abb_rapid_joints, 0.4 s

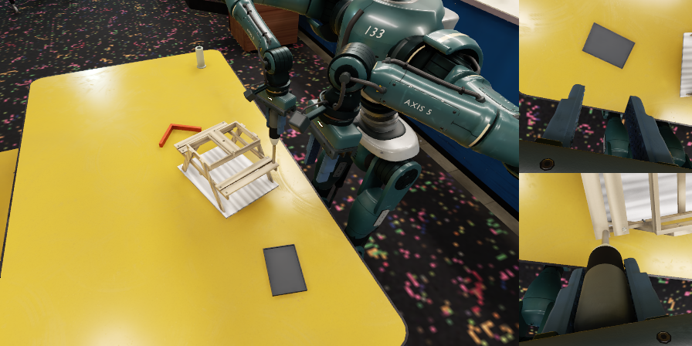R joints 104 22 -111 123 92 -70 78, 317 -47 256, 0 0 -100, 34 -94 0, 36. L joints 119 72 -98 119 104 -96 48, 387 303 423, 14 -5 -99, 0 -100 5, 40. Torso joints 487. Base. Camera 667 712 885, -26 -66 -70, -93 37 0
T_ROB_R: MoveAbsJ [103.8,22.2,-110.9,123.3,92.2,-70.1,78.4], vmax, fine, tool0;
T_ROB_R: g_MoveTo 35.5;
T_ROB_L: MoveAbsJ [119.2,71.9,-98.1,118.9,103.8,-95.7,47.8], vmax, fine, tool0;
T_ROB_L: g_MoveTo 39.9;
Set_torso [487.0];
Set_base [0.0,0.0,0.0];

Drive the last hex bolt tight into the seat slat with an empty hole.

T_ROB_R: MoveAbsJ [103.6,21.7,-110.1,120.8,95.4,-71.5,75.7], vmax, fine, tool0;
T_ROB_R: g_MoveTo 0.0;
T_ROB_L: MoveAbsJ [119.2,71.9,-98.1,118.8,103.8,-95.7,47.7], vmax, fine, tool0;
Set_base [0.0,-0.1,0.0];
